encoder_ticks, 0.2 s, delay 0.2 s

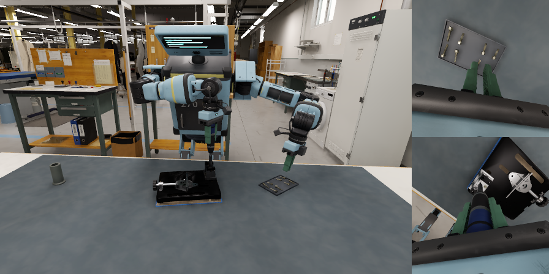R joints 115 -3 -83 77 87 -97 20, 481 87 959, 0 0 -100, 86 -51 0, 31. L joints 72 71 -52 101 -95 82 -106, 462 411 834, 2 -18 -98, -75 64 -13, 12. Torso joints 407. Base. Camera 1337 122 1271, -94 -6 -33, -7 100 1
3357,2019,1105,2925,3037,949,2271,31,2865,2851,1455,3200,964,2986,846,12,407,0,0,2048

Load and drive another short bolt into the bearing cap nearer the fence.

3358,2019,1106,2924,3038,947,2271,0,2869,2823,1415,3164,845,3009,776,12,407,0,0,2048
